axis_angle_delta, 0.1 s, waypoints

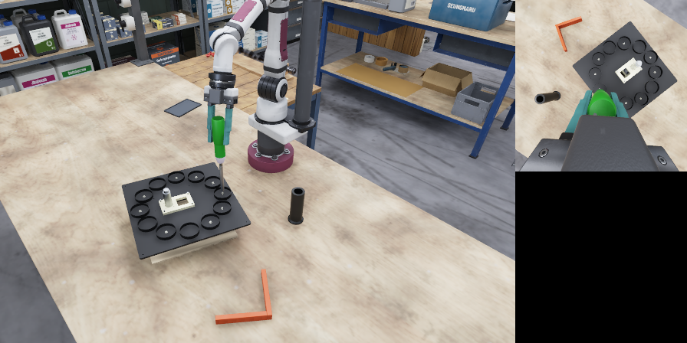R 307 107 272, 29 19 -94, 49 -87 -3, 34. Camera 798 796 810, -54 -58 -61, -74 67 1

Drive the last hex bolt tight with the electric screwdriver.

rotation: -0.58 0.82 -0.01 0.3; gripper: 2.4
